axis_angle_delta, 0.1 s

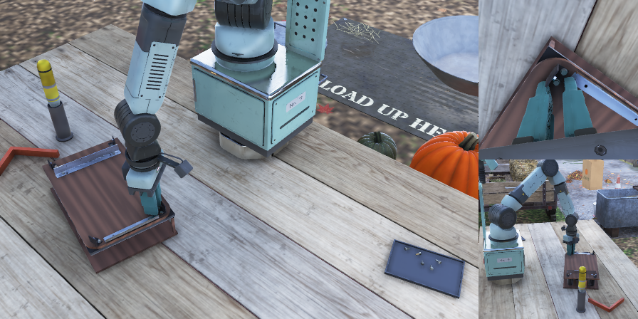R 403 61 88, -1 0 -100, 85 52 0, 16. Camera 835 708 871, -56 -51 -66, -67 75 -1

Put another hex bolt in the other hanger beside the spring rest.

position: 0.2 -0.3 0.6; rotation: -0.84 -0.50 -0.20 0.1
